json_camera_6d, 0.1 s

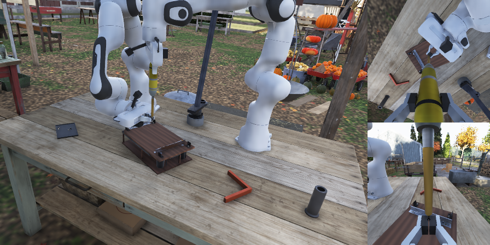R -144 -17 1080, 89 26 -38, -45 35 -82, 2. L -118 -209 985, -7 90 43, -25 -43 87, 34. Camera 648, 8 -90 -43
{"right": {"position": [-0.144, -0.017, 1.080], "rotation": [0.084, -0.897, -0.434, -0.452, 0.354, -0.819], "gripper": 0.002}, "left": {"position": [-0.118, -0.209, 0.985], "rotation": [-0.966, 0.048, -0.253, -0.249, -0.431, 0.867], "gripper": 0.034}}

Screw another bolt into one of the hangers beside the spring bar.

{"right": {"position": [-0.144, -0.022, 1.078], "rotation": [0.080, -0.899, -0.431, -0.451, 0.353, -0.820], "gripper": 0.000}, "left": {"position": [-0.118, -0.207, 0.985], "rotation": [-0.966, 0.050, -0.253, -0.249, -0.428, 0.869], "gripper": 0.000}}
